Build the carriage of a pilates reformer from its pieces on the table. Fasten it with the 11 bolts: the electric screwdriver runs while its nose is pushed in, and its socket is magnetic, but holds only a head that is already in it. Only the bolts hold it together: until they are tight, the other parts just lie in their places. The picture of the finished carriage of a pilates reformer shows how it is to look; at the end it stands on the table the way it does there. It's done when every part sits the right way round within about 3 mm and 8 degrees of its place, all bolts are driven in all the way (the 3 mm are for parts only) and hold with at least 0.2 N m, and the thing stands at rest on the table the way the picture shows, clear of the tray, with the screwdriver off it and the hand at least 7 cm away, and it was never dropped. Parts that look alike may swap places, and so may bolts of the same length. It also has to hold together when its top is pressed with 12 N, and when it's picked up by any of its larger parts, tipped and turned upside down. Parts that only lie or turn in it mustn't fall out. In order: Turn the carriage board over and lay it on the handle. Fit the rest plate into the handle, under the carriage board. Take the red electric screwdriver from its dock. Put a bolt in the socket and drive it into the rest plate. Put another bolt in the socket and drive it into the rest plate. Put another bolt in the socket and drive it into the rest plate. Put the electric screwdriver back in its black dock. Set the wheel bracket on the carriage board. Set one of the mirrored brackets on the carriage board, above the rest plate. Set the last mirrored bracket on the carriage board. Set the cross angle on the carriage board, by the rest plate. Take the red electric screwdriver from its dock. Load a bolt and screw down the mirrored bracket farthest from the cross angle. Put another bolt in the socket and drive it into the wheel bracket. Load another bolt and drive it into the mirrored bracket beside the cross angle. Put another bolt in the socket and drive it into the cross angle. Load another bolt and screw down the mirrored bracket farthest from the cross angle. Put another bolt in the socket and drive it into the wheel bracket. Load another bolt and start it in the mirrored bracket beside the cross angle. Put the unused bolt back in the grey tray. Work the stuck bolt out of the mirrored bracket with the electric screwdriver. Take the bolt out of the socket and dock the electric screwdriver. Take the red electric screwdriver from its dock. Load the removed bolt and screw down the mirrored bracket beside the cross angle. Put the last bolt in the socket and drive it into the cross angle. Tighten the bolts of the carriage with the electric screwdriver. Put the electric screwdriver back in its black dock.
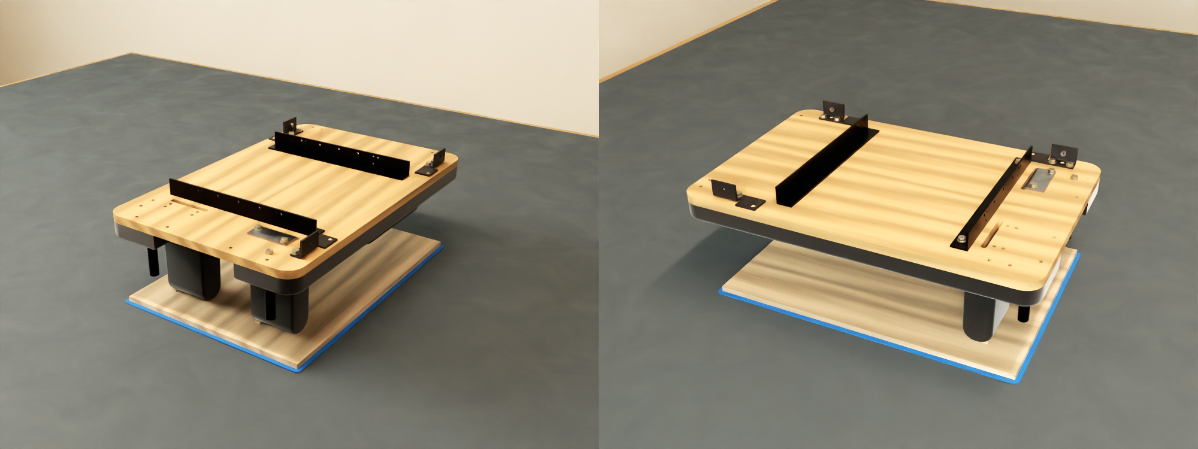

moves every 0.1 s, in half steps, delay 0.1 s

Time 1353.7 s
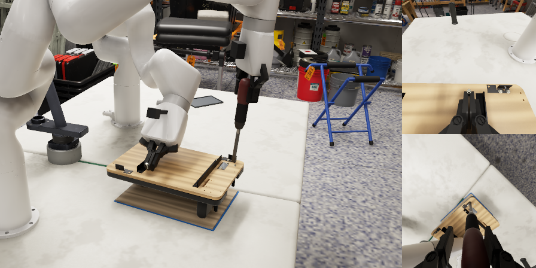C524 R531581497492600499540502408052e440526453 L474624480470562428407500538002e433519578

hold
hold
hold
hold
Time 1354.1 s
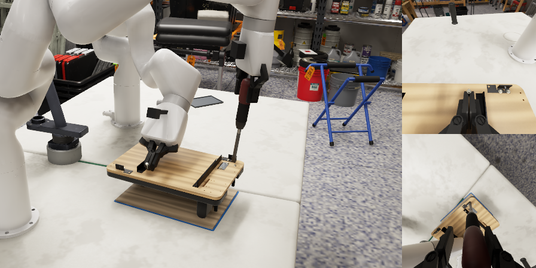C524 R531581497492600499540502408052e440526453 L474624480470562428407500538002e433519578

hold
hold
hold
hold
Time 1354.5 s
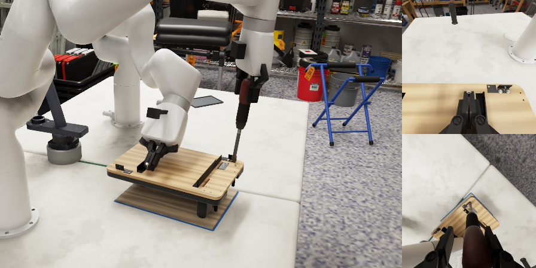C524 R531581497492600499540502408052e440526453 L474624480470562428407500538002e433519578

hold
hold
hold
hold
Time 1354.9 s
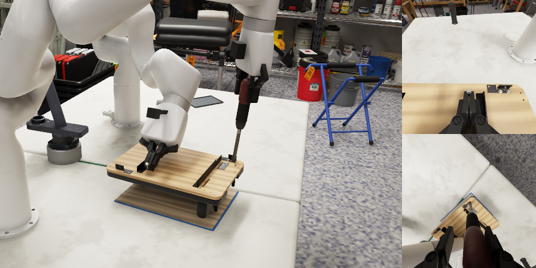C524 R531581497492600499540502408052e440526453 L474624480470562428407500538002e433519578

hold
hold
hold
hold
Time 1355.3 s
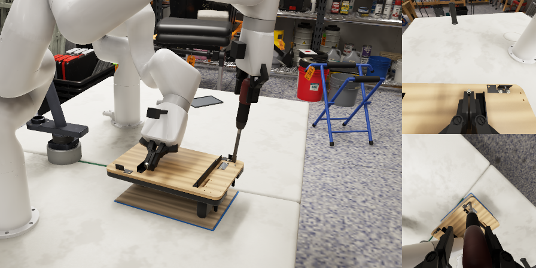C524 R531581497492600499540502408052e440526453 L474624480470562428407500538002e433519578

hold
hold
hold
hold
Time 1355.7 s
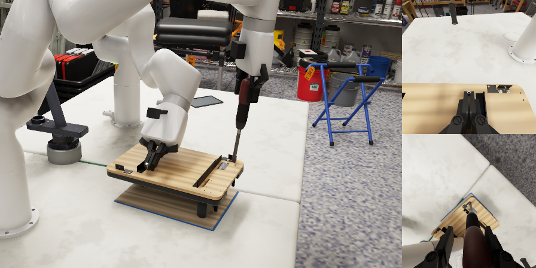C524 R531581497492600499540502408052e440526453 L474624480470562428407500538002e433519578

hold
hold
hold
hold
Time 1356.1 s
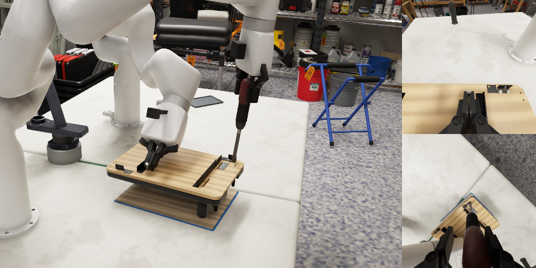C524 R531581497492600499540502408052e440526453 L474624480470562428407500538002e433519578

hold
R497500498
R495500497498504499500
R494498499498514499500
